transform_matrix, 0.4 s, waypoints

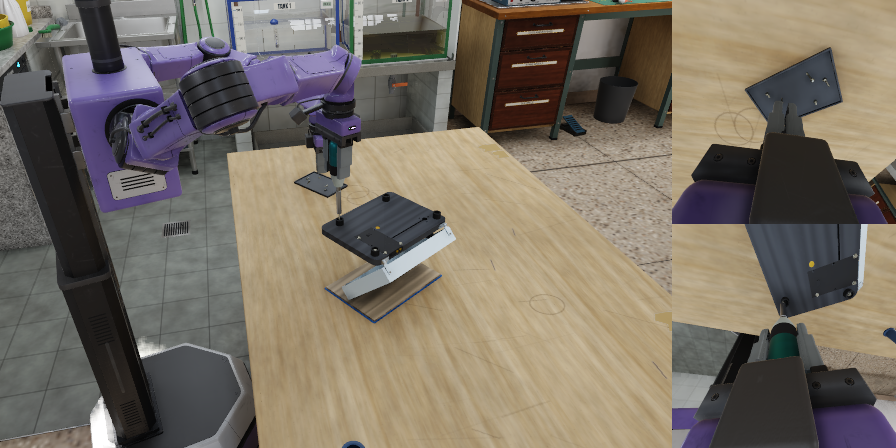R 437 -294 308, -3 -1 -100, 18 -98 0, 35. L 592 151 70, 0 0 -100, 22 97 0, 6. Base. Camera 7 -1210 827, 35 76 -55, 90 -43 -1
right matrix: 0.983 0.178 -0.034 0.437 0.178 -0.984 -0.007 -0.294 -0.034 0.001 -0.999 0.308; gripper: 0.035
left matrix: -0.975 0.222 -0.003 0.592 0.222 0.975 0.004 0.151 0.004 0.003 -1.000 0.070; gripper: 0.006
base: 0.000 0.000 0.000

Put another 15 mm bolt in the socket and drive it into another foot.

right matrix: 0.984 0.177 -0.034 0.430 0.177 -0.984 -0.007 -0.299 -0.034 0.001 -0.999 0.310; gripper: 0.001
left matrix: -0.975 0.222 -0.003 0.591 0.222 0.975 0.003 0.151 0.004 0.003 -1.000 0.070; gripper: 0.008
